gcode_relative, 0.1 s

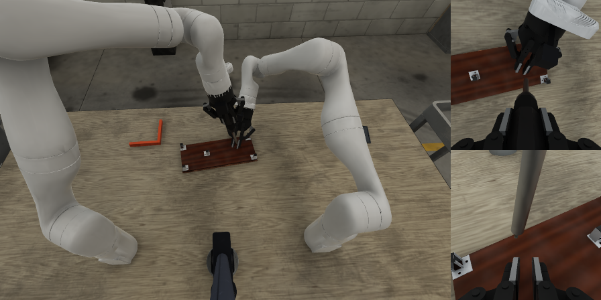R 441 -79 54, -74 27 -62, 35 94 0, 13. L 408 -41 247, 3 -22 -98, -4 -98 22, 28. Camera -90 -4 813, 55 -3 -84, -5 -100 0

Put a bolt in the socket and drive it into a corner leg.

T1 G91 G1 X0.3 Y-0.3 Z-4.1
T2 G91 G1 X-4.6 Y-21.1 Z-3.9 A2.9 B0.6 C0.6 S0.0
